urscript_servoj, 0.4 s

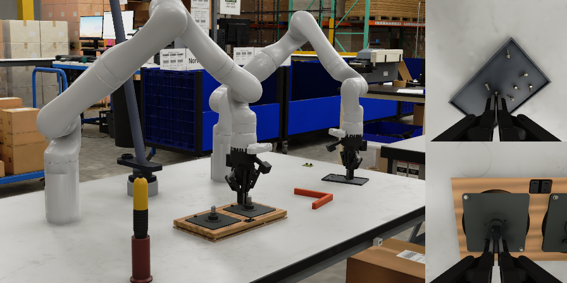R joints 29 50 -37 91 36 51 101, 384 62 819, 0 0 -100, -1 -100 0, 5. L joints -75 52 -46 104 51 47 122, 372 656 788, 0 0 -100, -86 50 0, 2. Camera 1469 -1156 1275, -69 70 -18, 71 71 1
servoj([0.4991, 0.8684, -0.6463, 1.5949, 0.6281, 0.8929, 1.7545]) # right
rq_move(241) # right
servoj([-1.3048, 0.9124, -0.8033, 1.8144, 0.8919, 0.8244, 2.1379]) # left
rq_move(249) # left

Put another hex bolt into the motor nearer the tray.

servoj([0.4997, 0.8699, -0.6453, 1.5955, 0.6292, 0.8908, 1.7537]) # right
rq_move(196) # right
servoj([-1.3040, 0.9153, -0.8000, 1.8151, 0.8945, 0.8223, 2.1359]) # left
rq_move(255) # left
